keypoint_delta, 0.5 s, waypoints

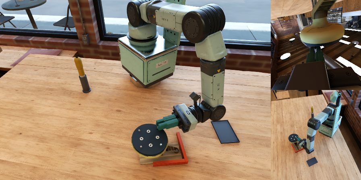R 71 522 387, -94 -3 -33, 33 3 -94, 6. Camera 667, -3 67 74, 100 4 0

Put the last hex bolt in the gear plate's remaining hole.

R500503500
